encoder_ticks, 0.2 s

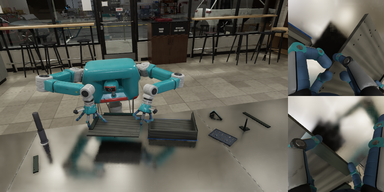R joints 97 50 -81 101 100 -86 -95, 461 -154 129, -1 -4 -100, -97 26 0, 77, tips 0 -44 123, 92 0 112, 0 47 124, -91 0 113. L joints 77 56 -61 101 -96 70 42, 543 152 124, 28 -34 -90, 90 -25 37, 6, tips 0 0 123, 19 0 91, 0 -19 91, -19 0 91. Torso joints 334. Base. Camera 1492 7 793, -88 15 -45, 19 98 -3
3152,2621,1126,3202,3185,1066,972,77,0,-44,123,92,0,112,0,47,124,-91,0,113,2919,2680,1359,3192,953,2840,2530,6,0,0,123,19,0,91,0,-19,91,-19,0,91,334,0,0,2048

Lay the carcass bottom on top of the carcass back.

3150,2633,1135,3215,3186,1083,997,79,0,-47,123,95,0,109,0,46,123,-95,0,110,2928,2645,1359,3187,960,2828,2526,8,0,2,124,19,0,91,0,-19,91,-19,0,91,334,-7,2,2028
